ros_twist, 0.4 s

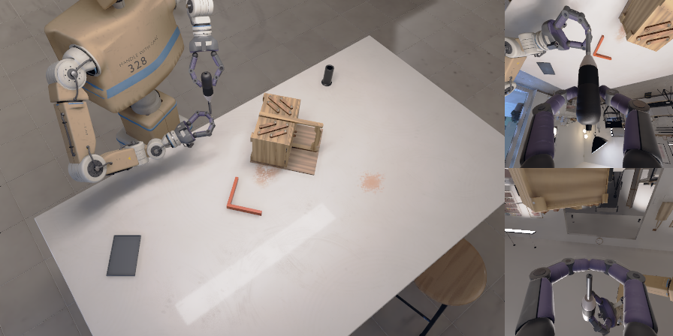R 366 -13 967, 51 83 22, -85 52 3, 0, tips 0 -6 129, 0 6 130. L 359 -16 1144, 37 -48 -80, 78 63 -1, 28, tips 0 22 145, 0 -23 146. Base. Camera 996 -780 2135, -28 47 -84, 85 52 0

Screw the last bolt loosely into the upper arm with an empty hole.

right_twist: {linear: {x: 0.000, y: 0.000, z: 0.000}, angular: {x: 0.00, y: 0.00, z: 0.00}}
right_gripper: {position: 0.000}
right_thumb: {thumb_x: 0.000, thumb_y: 0.000, thumb_z: 0.000}
right_index: {index_x: 0.000, index_y: 0.000, index_z: 0.000}
left_twist: {linear: {x: 0.006, y: 0.004, z: -0.009}, angular: {x: 0.00, y: 0.00, z: -0.42}}
left_gripper: {position: 0.013}
left_thumb: {thumb_x: 0.000, thumb_y: 0.000, thumb_z: 0.000}
left_index: {index_x: 0.000, index_y: 0.000, index_z: 0.000}
cmd_vel: {linear: {x: 0.000, y: 0.000}, angular: {z: 0.000}}
